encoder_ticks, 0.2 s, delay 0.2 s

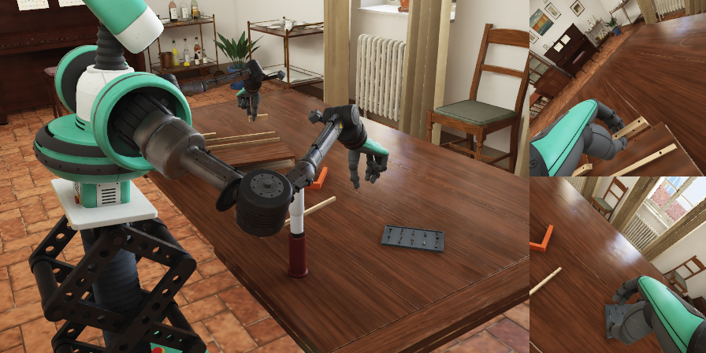R joints 48 61 -36 106 57 -69 23, 560 -286 153, 1 1 -100, 98 17 1, 36, tips 14 21 124, 23 72 126, 6 72 126, -10 41 66, -21 39 59. L joints 71 31 -40 47 12 -89 77, 656 463 109, -2 1 -100, -24 -97 -1, 8, tips 15 -35 124, 24 -57 126, 6 -58 125, -10 -42 57, -21 -41 52. Torso joints 230. Base. Camera -224 -1186 706, 44 80 -41, 86 -50 -4
2597,2737,1638,3252,2694,1265,2310,36,14,21,124,23,72,126,6,72,126,-10,41,66,-21,39,59,2851,2402,1591,2580,2189,1031,2919,8,15,-35,124,24,-57,126,6,-58,125,-10,-42,57,-21,-41,52,230,0,0,2048

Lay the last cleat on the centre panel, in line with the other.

2597,2736,1638,3252,2694,1265,2310,36,15,21,124,23,72,126,6,72,126,-10,41,66,-22,39,59,2851,2390,1589,2552,2184,1053,2925,0,17,-45,122,23,-51,124,6,-54,123,-10,-42,57,-21,-41,53,230,0,0,2048
